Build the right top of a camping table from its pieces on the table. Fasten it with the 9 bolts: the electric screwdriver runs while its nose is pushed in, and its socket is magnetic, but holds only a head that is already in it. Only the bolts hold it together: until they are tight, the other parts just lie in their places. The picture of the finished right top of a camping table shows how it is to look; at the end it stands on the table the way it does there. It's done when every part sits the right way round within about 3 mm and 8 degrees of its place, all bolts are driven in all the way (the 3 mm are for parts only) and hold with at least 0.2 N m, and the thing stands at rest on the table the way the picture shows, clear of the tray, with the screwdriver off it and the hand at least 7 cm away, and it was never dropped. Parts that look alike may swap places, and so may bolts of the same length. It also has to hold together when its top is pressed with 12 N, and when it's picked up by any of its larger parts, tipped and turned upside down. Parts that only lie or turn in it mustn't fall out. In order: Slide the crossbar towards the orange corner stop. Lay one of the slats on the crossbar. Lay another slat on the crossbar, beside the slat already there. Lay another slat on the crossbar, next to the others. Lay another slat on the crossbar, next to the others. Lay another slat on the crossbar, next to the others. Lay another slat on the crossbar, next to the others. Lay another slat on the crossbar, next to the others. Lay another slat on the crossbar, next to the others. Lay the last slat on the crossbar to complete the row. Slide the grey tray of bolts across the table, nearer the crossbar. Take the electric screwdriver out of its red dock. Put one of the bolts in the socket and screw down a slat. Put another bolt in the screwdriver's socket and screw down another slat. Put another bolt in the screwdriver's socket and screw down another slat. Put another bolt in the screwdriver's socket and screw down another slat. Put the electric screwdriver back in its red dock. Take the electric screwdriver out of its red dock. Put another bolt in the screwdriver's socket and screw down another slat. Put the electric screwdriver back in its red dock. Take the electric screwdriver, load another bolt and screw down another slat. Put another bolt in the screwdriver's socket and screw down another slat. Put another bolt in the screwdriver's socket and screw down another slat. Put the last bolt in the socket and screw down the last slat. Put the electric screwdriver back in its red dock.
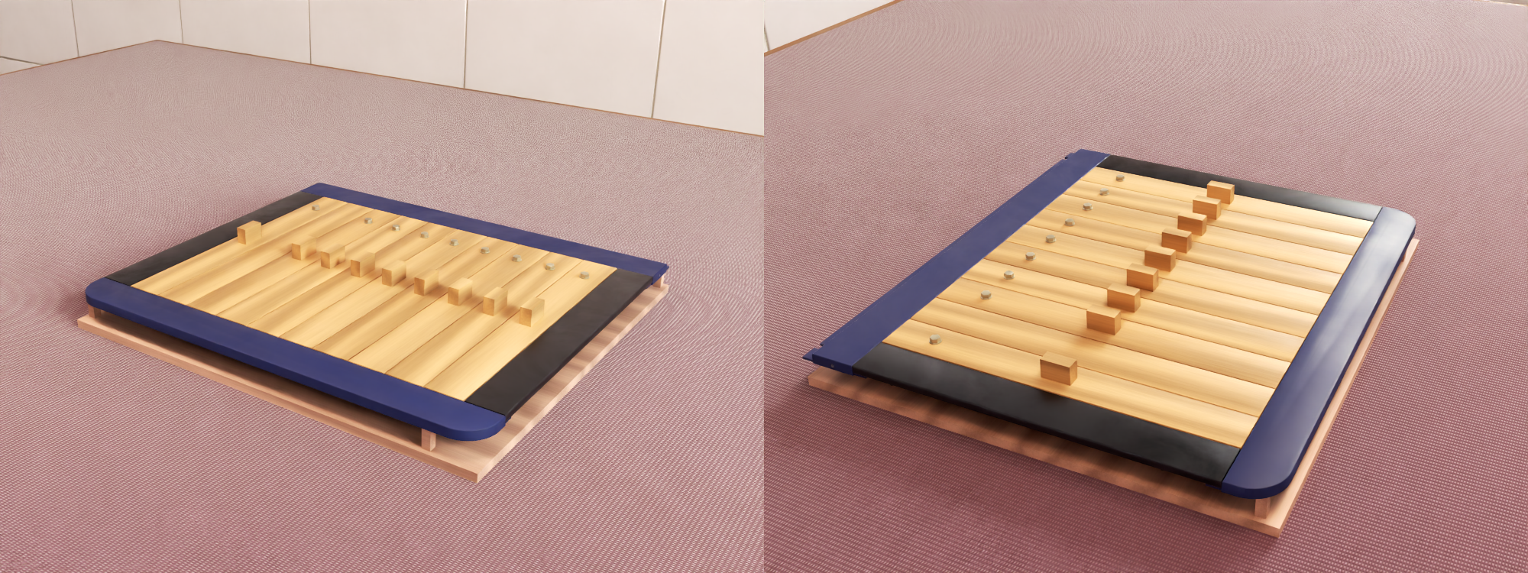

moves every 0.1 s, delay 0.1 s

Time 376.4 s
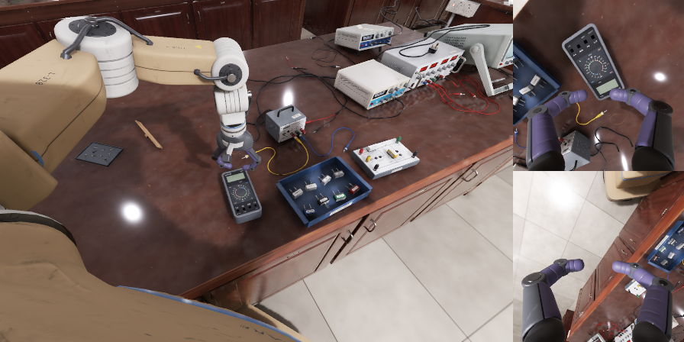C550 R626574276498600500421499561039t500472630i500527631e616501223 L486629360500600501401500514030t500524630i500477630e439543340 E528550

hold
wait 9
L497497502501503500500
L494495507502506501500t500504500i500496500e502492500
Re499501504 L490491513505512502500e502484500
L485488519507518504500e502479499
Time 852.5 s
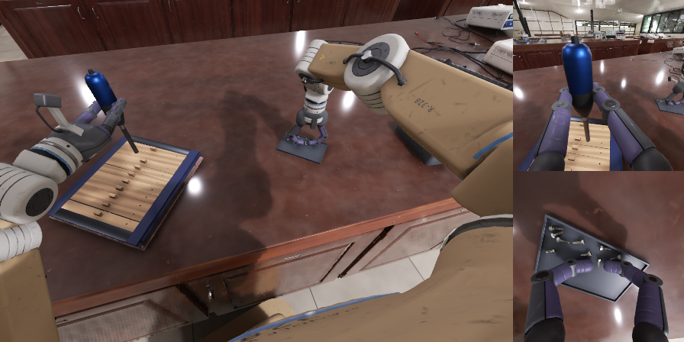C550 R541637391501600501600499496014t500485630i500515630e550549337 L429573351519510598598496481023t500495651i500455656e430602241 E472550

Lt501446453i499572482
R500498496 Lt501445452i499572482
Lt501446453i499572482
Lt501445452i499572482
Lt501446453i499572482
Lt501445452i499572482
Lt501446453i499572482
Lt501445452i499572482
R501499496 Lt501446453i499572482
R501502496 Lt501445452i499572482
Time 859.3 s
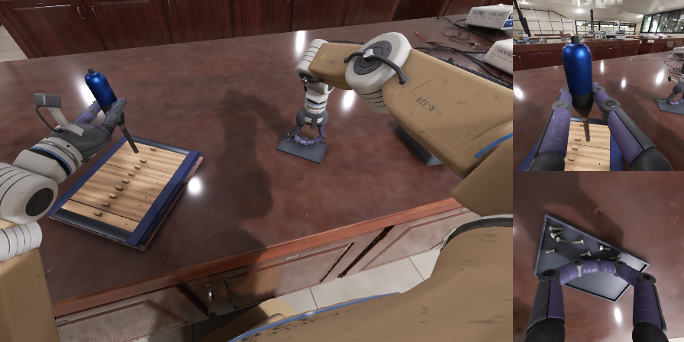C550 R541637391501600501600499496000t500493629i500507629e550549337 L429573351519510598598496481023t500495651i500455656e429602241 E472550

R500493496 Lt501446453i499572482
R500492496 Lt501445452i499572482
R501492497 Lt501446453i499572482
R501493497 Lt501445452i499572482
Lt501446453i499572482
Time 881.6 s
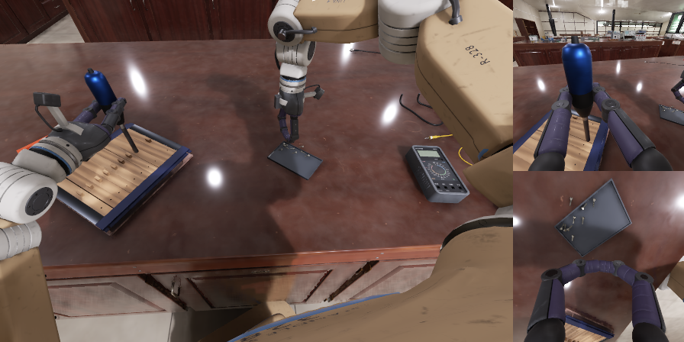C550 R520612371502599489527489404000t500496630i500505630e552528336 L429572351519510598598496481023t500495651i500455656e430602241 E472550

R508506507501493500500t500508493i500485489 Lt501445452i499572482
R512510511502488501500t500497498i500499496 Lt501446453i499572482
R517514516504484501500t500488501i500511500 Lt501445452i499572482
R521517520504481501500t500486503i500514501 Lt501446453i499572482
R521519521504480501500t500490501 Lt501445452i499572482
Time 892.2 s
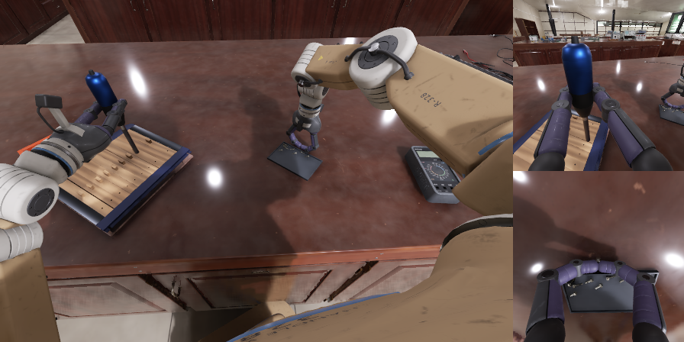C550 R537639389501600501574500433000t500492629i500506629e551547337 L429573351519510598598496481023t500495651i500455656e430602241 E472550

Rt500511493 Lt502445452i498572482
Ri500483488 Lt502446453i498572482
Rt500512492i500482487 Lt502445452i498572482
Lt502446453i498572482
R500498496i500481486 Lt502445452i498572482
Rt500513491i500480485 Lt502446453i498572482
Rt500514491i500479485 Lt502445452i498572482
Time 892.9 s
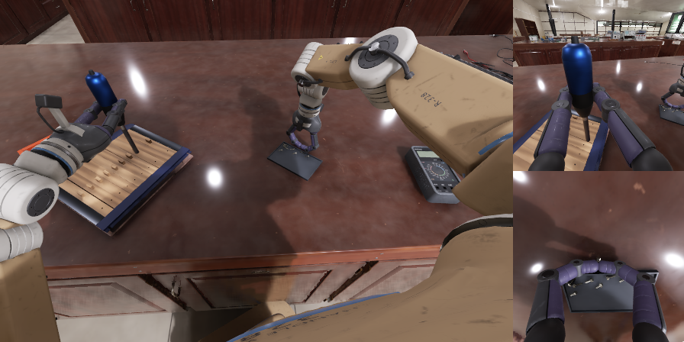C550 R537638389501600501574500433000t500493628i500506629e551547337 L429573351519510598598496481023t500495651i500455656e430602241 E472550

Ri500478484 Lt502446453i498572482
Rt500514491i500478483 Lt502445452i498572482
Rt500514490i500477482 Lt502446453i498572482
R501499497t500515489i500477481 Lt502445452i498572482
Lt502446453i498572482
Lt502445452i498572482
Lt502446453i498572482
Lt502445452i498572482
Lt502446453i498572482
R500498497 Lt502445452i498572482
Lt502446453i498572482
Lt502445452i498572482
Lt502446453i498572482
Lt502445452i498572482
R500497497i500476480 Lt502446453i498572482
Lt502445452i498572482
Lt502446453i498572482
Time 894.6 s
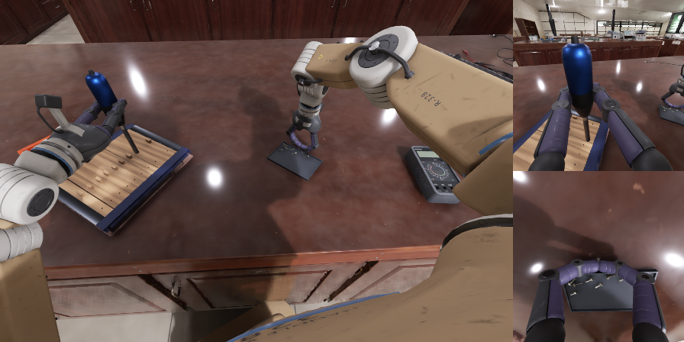C550 R537638389501600501574500433000t500493629i500506630e551547337 L429573351519510598598496481023t500495651i500455656e430602241 E472550

Lt502445452i498572482
R500497497 Lt502446453i498572482
R500496497 Lt502445452i498572482
R501495497 Lt502446453i498572482
R501494497 Lt502445452i498572482
R500493497 Lt502446453i498572482
R500492497 Lt502445452i498572482
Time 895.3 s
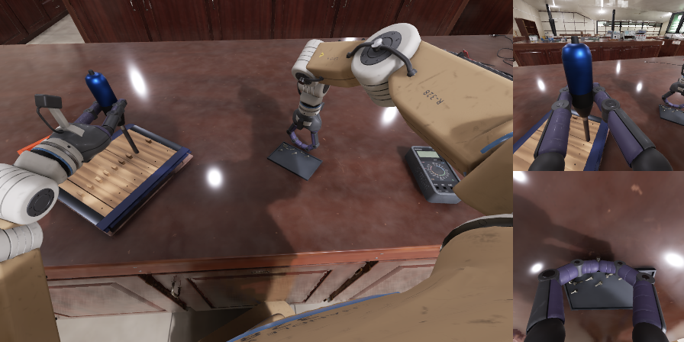C550 R537637389501600501574500433000t500493629i500506630e552546337 L429573351519510598598496481023t500495651i500455656e430602241 E472550

R500492497 Lt502446453i498572482
R501493497 Lt502445452i498572482
R501495497 Lt502446453i498572482
Lt502445452i498572482
Rt500515490 Lt502446453i498572482
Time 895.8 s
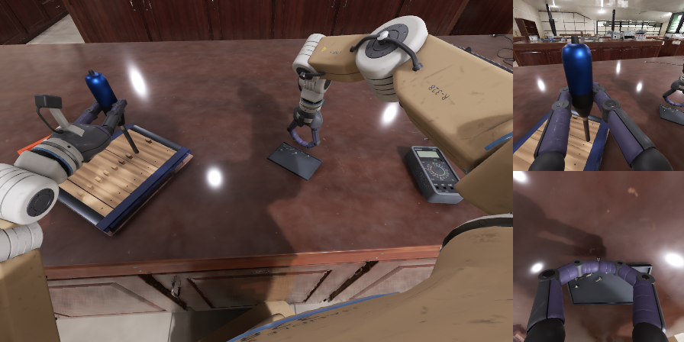C550 R537634389501600501574500433000t500493629i500506630e552544338 L429573351519510598598496481023t500495651i500455656e430602241 E472550

Lt502445452i498572482
Lt502446453i498572482
Ri500476479 Lt502445452i498572482
Lt502446453i498572482
Lt502445452i498572482
Lt502446453i498572482
Lt502445452i498572482
Rt500514489 Lt502446453i498572482
Lt502445452i498572482
Lt502446453i498572482
Lt502445452i498572482
Lt502446453i498572482
Lt502445452i498572482
Lt502446453i498572482
Lt502445452i498572482
Lt502446453i498572482
Lt502445452i498572482
Lt502446453i498572482
Lt502445452i498572482
Ri500476478 Lt502446453i498572482
Lt502445452i498572482
Lt502446453i498572482
Lt502445452i498572482
Lt502446453i498572482
Rt500514490 Lt502445452i498572482
Lt502446453i498572482
Lt502445452i498572482
Lt502446453i498572482
Lt502445452i498572482
Lt502446453i498572482
Lt502445452i498572482
R500499497 Lt502446453i498572482
R500501497 Lt502445452i498572482
R499503497 Lt502446453i498572482
R499505497 Lt502445452i498572482
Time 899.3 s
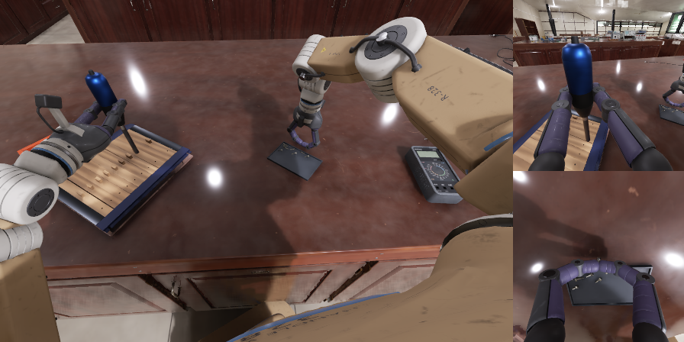C550 R537635389501600501574500433000t500493629i500506630e552544338 L429573351519510598598496481023t500495651i500455656e430602241 E472550

R500504497 Lt502446453i498572482
R500503497 Lt502445452i498572482
Lt502446453i498572482
Lt502445452i498572482
Lt502446453i498572482
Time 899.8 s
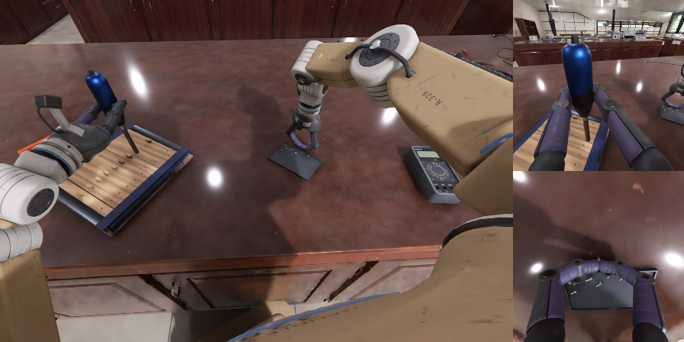C550 R536638389501600501574500433000t500493629i500506630e551547337 L429573351519510598598496481023t500495651i500455656e430602241 E472550

Lt502445452i498572482
Lt502446453i498572482
Rt500509494i500482487 Lt502445452i498572482
Rt500502499i500495498 Lt502446453i498572482
Rt500498500i500501500 Lt502445452i498572482
R500497497t500496500i500504500 Lt502446453i498572482
Rt500493500i500508500 Lt502445452i498572482
Rt500490500i500511500 Lt502446453i498572482
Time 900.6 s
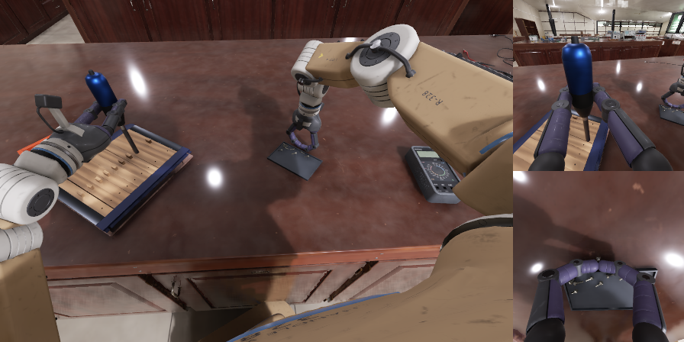C550 R536637389501600501574500433001t500490630i500508630e551546337 L429573351519510598598496481023t500495651i500455656e430602241 E472550

Lt502445452i498572482
Rt500496500 Lt502446453i498572482
Lt502445452i498572482
Lt502446453i498572482
Lt502445452i498572482
R500497497 Lt502446453i498572482
R500495497 Lt502445452i498572482
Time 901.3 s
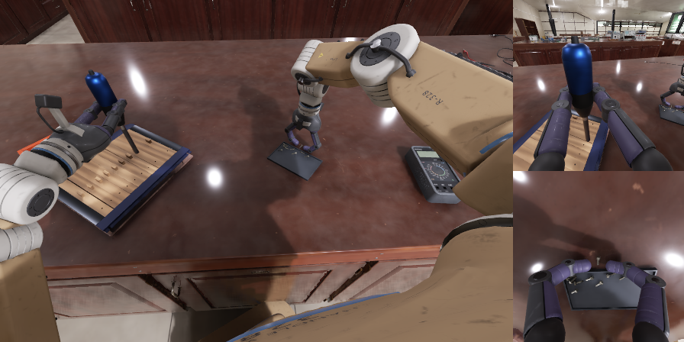C550 R536637389501600501574500433020t500482630i500518630e551546337 L429573351519510598598496481023t500495651i500455656e430602241 E472550

R501493497 Lt502446453i498572482
R501493497 Lt502445452i498572482
R500494497 Lt502446453i498572482
R500495497 Lt502445452i498572482
R500496497 Lt502446453i498572482
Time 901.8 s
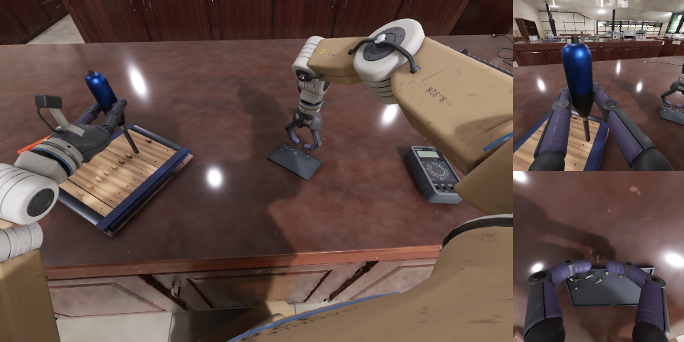C550 R536635389501600501574500433020t500482630i500518630e552545338 L429573351519510598598496481023t500495651i500455656e430602241 E472550

Lt502445452i498572482
Lt502446453i498572482
Lt502445452i498572482
Lt502446453i498572482
Lt502445452i498572482
Lt502446453i498572482
Lt502445452i498572482
Lt502446453i498572482
Lt502445452i498572482
Lt502446453i498572482
Lt502445452i498572482
Lt502446453i498572482
Lt502445452i498572482
Lt502446453i498572482
Lt502445452i498572482
Lt502446453i498572482
Lt502445452i498572482
Lt502446453i498572482
Lt502445452i498572482
Lt502446453i498572482
Lt502445452i498572482
Lt502446453i498572482
Lt502445452i498572482
Lt502446453i498572482
Lt502445452i498572482
Lt502446453i498572482
Lt502445452i498572482
Lt502446453i498572482
Lt502445452i498572482
Lt502446453i498572482
Lt502445452i498572482
Lt502446453i498572482
Rt500503500i500498500 Lt502445452i498572482
Rt500503499i500497499 Lt502446453i498572482
R501500498500499500500t500506498i500492497 Lt502445452i498572482
R501501499t500508496i500487494 Lt502446453i498572482
R501502498500498500500t500508496i500488494e490511498 Lt502445452i498572482
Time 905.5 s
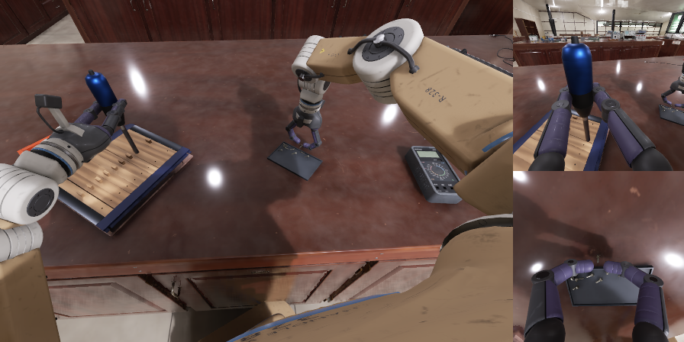C550 R537635389501600500575499434010t500487628i500513628e552545338 L429573351519510598598496481023t500495651i500455656e430602241 E472550

R501502498t500496502i500505503 Lt502446453i498572482
R500503497 Lt502445452i498572482
R500502497 Lt502446453i498572482
R500501497 Lt502445452i498572482
Rt500500501i500501501 Lt502446453i498572482
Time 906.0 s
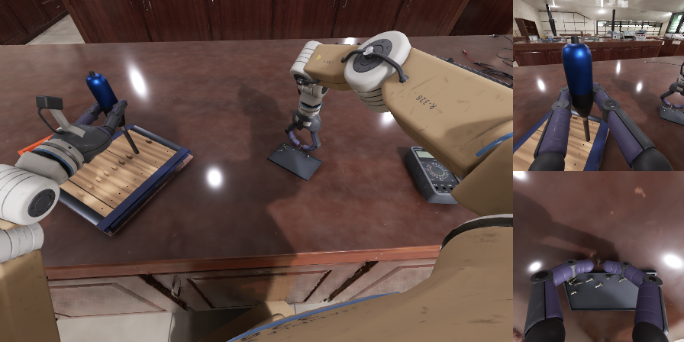C550 R537638389501600500576499435013t500485629i500514630e549549337 L429574351519510598598496481023t500495651i500455656e430602241 E472550

R501499497 Lt502445452i498572482
R501499497 Lt502446453i498572482
R500500497 Lt502445452i498572482
R500500497 Lt502446453i498572482
R500500496 Lt502445452i498572482
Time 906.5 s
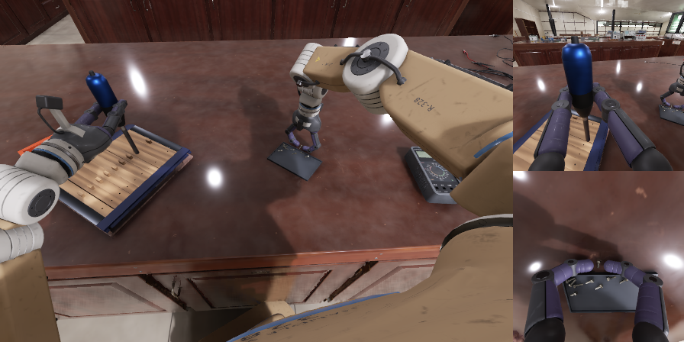C550 R537639389501600500576499435014t500485630i500515631e549549337 L429573351519510598598496481023t500495651i500455656e430602241 E472550

R500498497t500499500 Lt502446453i498572482
Lt502445452i498572482
Lt502446453i498572482
Lt502445452i498572482
Lt502446453i498572482
Lt502445452i498572482
Lt502446453i498572482
Lt502445452i498572482
Lt502446453i498572482
Lt502445452i498572482
Lt502446453i498572482
Lt502445452i498572482
Rt500501500i500499500 Lt502446453i498572482
Ri500498499 Lt502445452i498572482
R500499496t500503499i500495498 Lt502446453i498572482
Rt500505498i500493497 Lt502445452i498572482
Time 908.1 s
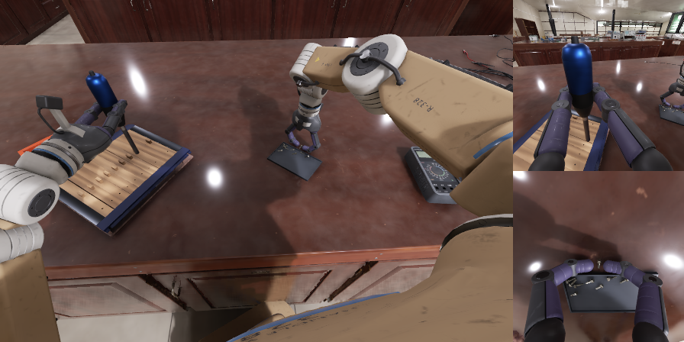C550 R537639390501600500576500435012t500485630i500514630e549549337 L429574351519510598598496481023t500495651i500455656e430602241 E472550

Lt502446453i498572482
Lt502445452i498572482
Rt500502499i500497499 Lt502446453i498572482
R501498497t500502500 Lt502445452i498572482
Rt500502500i500497500 Lt502446453i498572482
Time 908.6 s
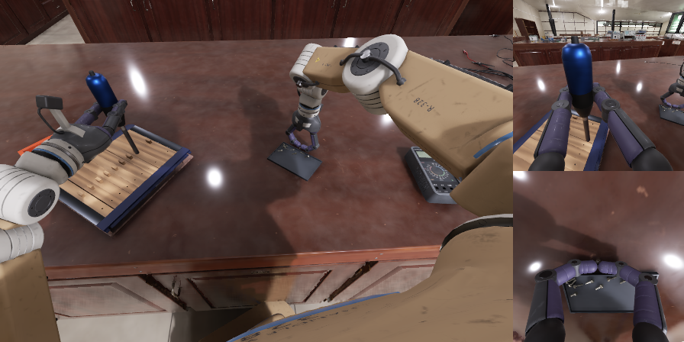C550 R537639389501600500576500435000t500490628i500507627e549550337 L429574351519510598598496481023t500495651i500455656e430602241 E472550

R500499497t500502500i500497500 Lt502445452i498572482
Rt500503499 Lt502446453i498572482
R500499496i500496499 Lt502445452i498572482
Rt500503500 Lt502446453i498572482
R501499497 Lt502445452i498572482
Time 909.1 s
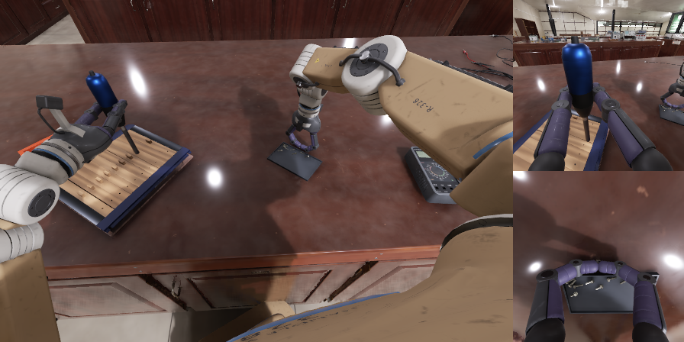C550 R537639389501600501576500435000t500492628i500506628e549550337 L429574351519510598598496481023t500495651i500455656e430602241 E472550

Lt502446453i498572482
Ri500495497 Lt502445452i498572482
Lt502446453i498572482
Lt502445452i498572482
Lt502446453i498572482
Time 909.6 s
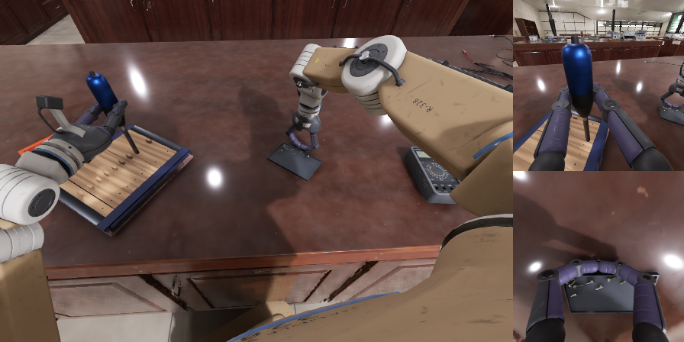C550 R537639390501600501576500435000t500492629i500506629e549550337 L429574351519510598598496481023t500495651i500455656e430602241 E472550

Lt502445452i498572482
Lt502446453i498572482
Lt502445452i498572482
Rt500503498i500493496e502496501 Lt502446453i498572482
Rt500508495i500486491 Lt502445452i498572482
R501499496t500514491i500479484 Lt502446453i498572482
Rt500514490i500478483e494507498 Lt502445452i498572482
Rt500515490 Lt502446453i498572482
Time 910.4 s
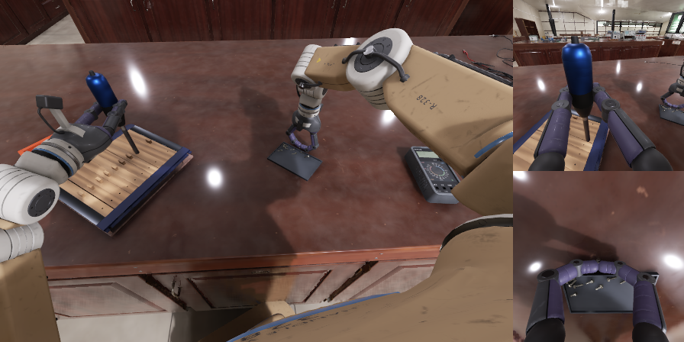C550 R537639390501600501576500435000t500493628i500506629e550548337 L429573351519510598598496481023t500495651i500455656e430602241 E472550

R500499496t500514491i500477482 Lt502445452i498572482
Lt502446453i498572482
Lt502445452i498572482
Lt502446453i498572482
R501499497 Lt502445452i498572482
Lt502446453i498572482
Ri500477481 Lt502445452i498572482
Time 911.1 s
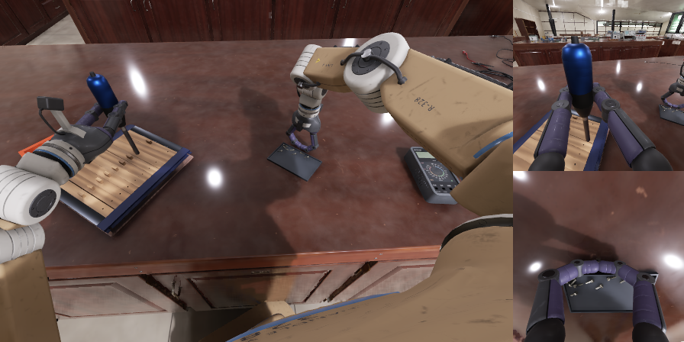C550 R537639390501600501576500435000t500493628i500506629e549549337 L429574351519510598598496481023t500495651i500455656e430603241 E472550

R500498496 Lt502446453i498572482
Lt502445452i498572482
Lt502446453i498572482
Lt502445452i498572482
Lt502446453i498572482
Lt502445452i498572482
R501498497t500513491i500477480 Lt502446453i498572482
Lt502445452i498572482
Lt502446453i498572482
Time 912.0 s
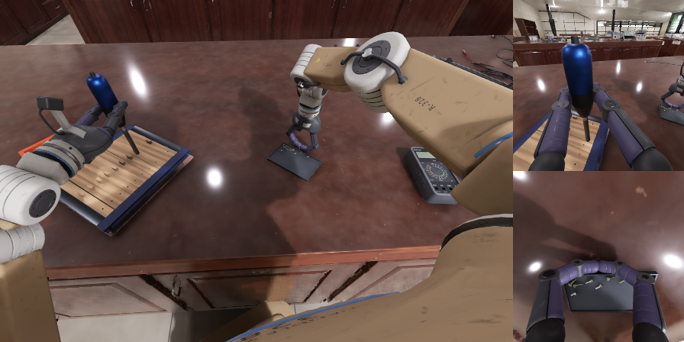C550 R537639389501600500576499435000t500493628i500506629e549549337 L429574351519510598598496481023t500495651i500455656e430603241 E472550

R500497497 Lt502445452i498572482
Lt502446453i498572482
Lt502445452i498572482
Lt502446453i498572482
Lt502445452i498572482
Lt502446453i498572482
R500497497 Lt502445452i498572482
Lt502446453i498572482
R501497497t500513492 Lt502445452i498572482
Lt502446453i498572482
Ri500477479 Lt502445452i498572482
R500497497 Lt502446453i498572482
R500496497 Lt502445452i498572482
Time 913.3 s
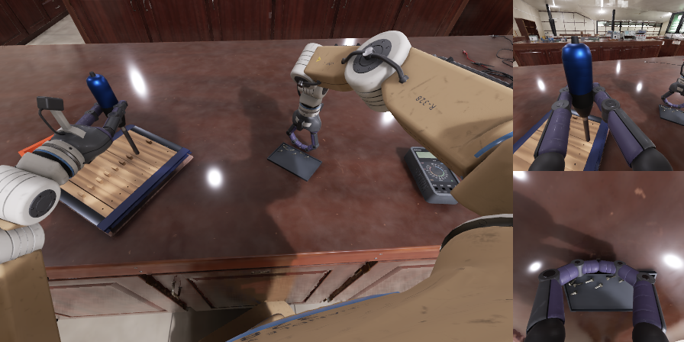C550 R537639389501600500576500435000t500494629i500506629e550548337 L429574351519510598598496481023t500495651i500455656e430603241 E472550

R500496497 Lt502446453i498572482
R500495497 Lt502445452i498572482
R500494496 Lt502446453i498572482
R500492496 Lt502445452i498572482
R501492496 Lt502446453i498572482
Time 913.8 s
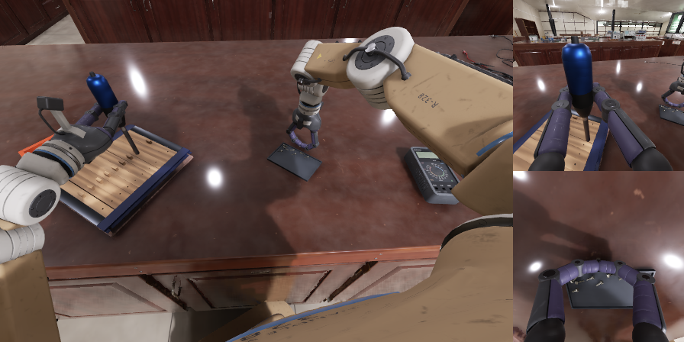C550 R537637389501600501576500435000t500494629i500506629e550547337 L429574351519510598598496481023t500495651i500455656e430603241 E472550

R500493497e495504499 Lt502445452i498572482
R500493497i500476478 Lt502446453i498572482
Lt502445452i498572482
Lt502446453i498572482
Lt502445452i498572482
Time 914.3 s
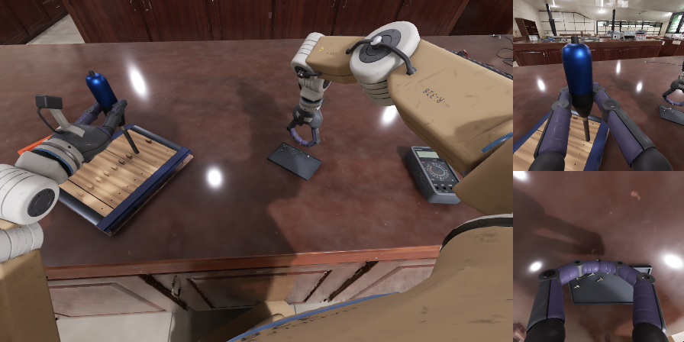C550 R537634389501600500576500435000t500494629i500506629e550546337 L429573351519510598598496481023t500495651i500455656e430602241 E472550

Lt502446453i498572482
Lt502445452i498572482
Lt502446453i498572482
Lt502445452i498572482
Lt502446453i498572482
Rt500512492 Lt502445452i498572482
Lt502446453i498572482
Ri500476477 Lt502445452i498572482
Lt502446453i498572482
Lt502445452i498572482
Lt502446453i498572482
Rt500512493 Lt502445452i498572482
Lt502446453i498572482
Lt502445452i498572482
Lt502446453i498572482
Lt502445452i498572482
Lt502446453i498572482
Lt502445452i498572482
Lt502446453i498572482
Lt502445452i498572482
Lt502446453i498572482
Ri500476476 Lt502445452i498572482
Lt502446453i498572482
Lt502445452i498572482
Lt502446453i498572482
Lt502445452i498572482
Lt502446453i498572482
Lt502445452i498572482
Lt502446453i498572482
Lt502445452i498572482
R501499497 Lt502446453i498572482
R501501497t500512494 Lt502445452i498572482
R500504497 Lt502446453i498572482
R500506497 Lt502445452i498572482
R500505497i500476475 Lt502446453i498572482
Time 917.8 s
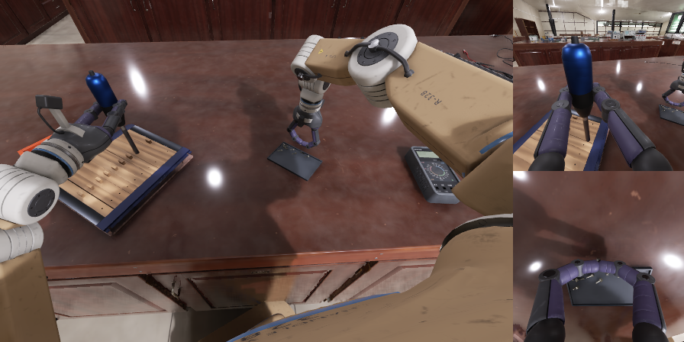C550 R537636389501600500576499435000t500494629i500506630e550547337 L429573351519510598598496481023t500495651i500455656e430602241 E472550

R500504497 Lt502445452i498572482
Lt502446453i498572482
Lt502445452i498572482
Lt502446453i498572482
Rt500511494 Lt502445452i498572482
Lt502446453i498572482
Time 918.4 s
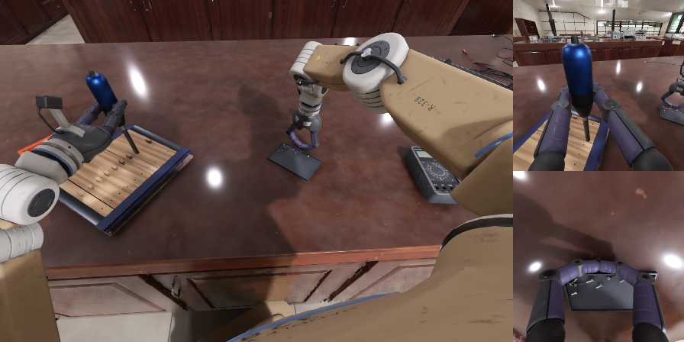C550 R537638390501600500576500435000t500494629i500506630e549549337 L429573351519510598598496481023t500495651i500455656e430602241 E472550

Rt500508496i500481483 Lt502445452i498572482
Rt500502499i500494496 Lt502446453i498572482
Rt500499500i500501500 Lt502445452i498572482
Rt500496500i500504500 Lt502446453i498572482
Rt500494500i500506500 Lt502445452i498572482
Rt500493501i500508501 Lt502446453i498572482
Lt502445452i498572482
Lt502446453i498572482
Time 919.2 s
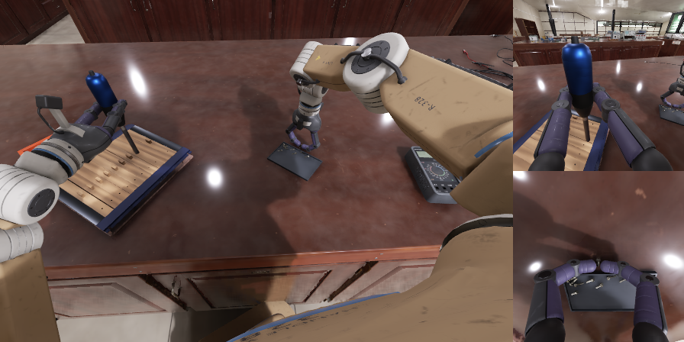C550 R537638390501600500576500435008t500487629i500511630e549549337 L429573351519510598598496481023t500495651i500455656e430602241 E472550

Rt500499500 Lt502445452i498572482
Rt500499500 Lt502446453i498572482
Lt502445452i498572482
R500496496 Lt502446453i498572482
R500495497 Lt502445452i498572482
R501493497 Lt502446453i498572482
R500492497 Lt502445452i498572482
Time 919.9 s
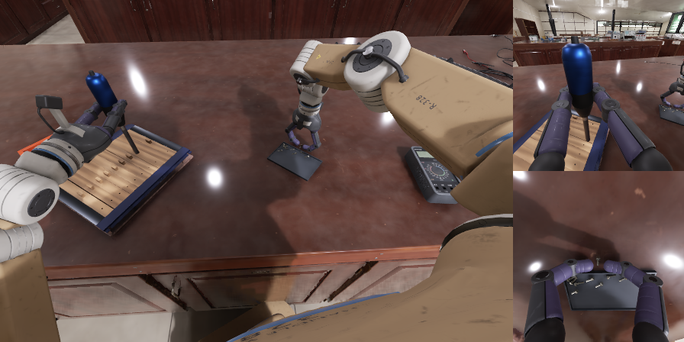C550 R537637389501600500576499435014t500485630i500515631e549548337 L429573351519510598598496481023t500495651i500455656e430602241 E472550

R500493497 Lt502446453i498572482
R500495496 Lt502445452i498572482
R500496496 Lt502446453i498572482
Lt502445452i498572482
Lt502446453i498572482
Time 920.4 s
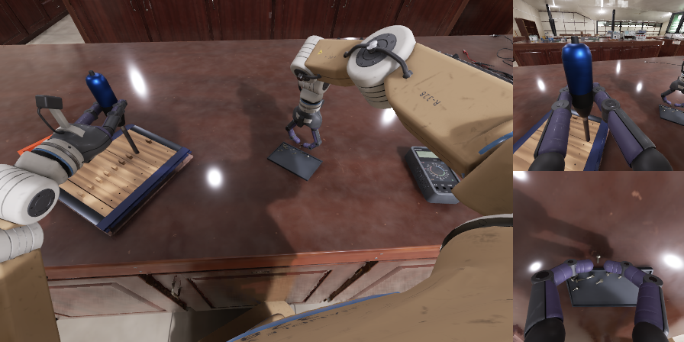C550 R537635390501600500576500435014t500485630i500515631e550547337 L429573351519510598598496481023t500495651i500455656e430602241 E472550

Lt502445452i498572482
Lt502446453i498572482
Lt502445452i498572482
Lt502446453i498572482
Lt502445452i498572482
Lt502446453i498572482
Lt502445452i498572482
Lt502446453i498572482
Lt502445452i498572482
Lt502446453i498572482
Lt502445452i498572482
Lt502446453i498572482
Lt502445452i498572482
Lt502446453i498572482
Lt502445452i498572482
Lt502446453i498572482
Lt502445452i498572482
Lt502446453i498572482
Lt502445452i498572482
Lt502446453i498572482
Lt502445452i498572482
Lt502446453i498572482
Lt502445452i498572482
Lt502446453i498572482
Lt502445452i498572482
Lt502446453i498572482
Lt502445452i498572482
Lt502446453i498572482
Lt502445452i498572482
Lt502446453i498572482
Lt502445452i498572482
Lt502446453i498572482
R501499497500501500500 Lt502445452i498572482
R501501497500502500500 Lt502446453i498572482
R500502497 Lt502445452i498572482
R500502497501501499500 Lt502446453i498572482
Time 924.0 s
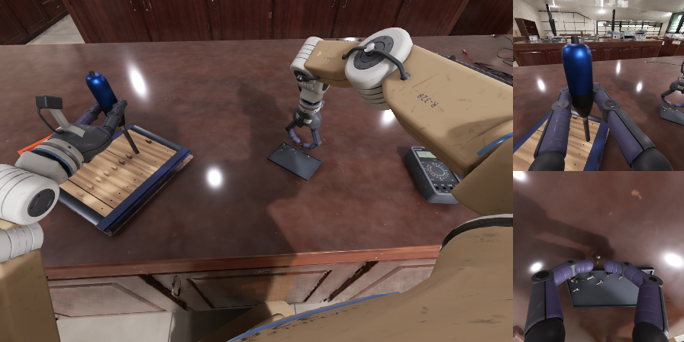C550 R537636390501600500575499433014t500485630i500515631e549547337 L429573351519510598598496481023t500495651i500455656e430602241 E472550

R500502497 Lt502445452i498572482
R501502497 Lt502446453i498572482
R501501497 Lt502445452i498572482
R500500497 Lt502446453i498572482
R500500497 Lt502445452i498572482
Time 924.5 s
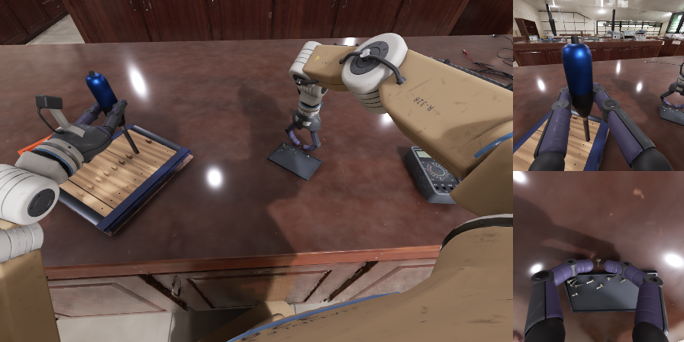C550 R537638390502600501574499433014t500485630i500515631e548549337 L429573351519510598598496481023t500495651i500455656e430602241 E472550

Lt502446453i498572482
R501499496 Lt502445452i498572482
R500500496 Lt502446453i498572482
Lt502445452i498572482
R500498497 Lt502446453i498572482
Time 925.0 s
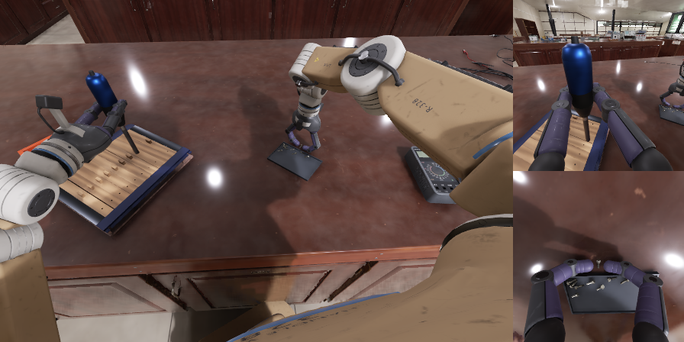C550 R537639390502600501574499433014t500485630i500515630e548550337 L429573351519510598598496481023t500495651i500455656e430602241 E472550

Lt502445452i498572482
Ri500500501 Lt502446453i498572482
Lt502445452i498572482
Lt502446453i498572482
Lt502445452i498572482
Lt502446453i498572482
Lt502445452i498572482
Lt502446453i498572482
Lt502445452i498572482
Lt502446453i498572482
R501498496 Lt502445452i498572482
Rt500502500i500498500 Lt502446453i498572482
Rt500502499i500497499 Lt502445452i498572482
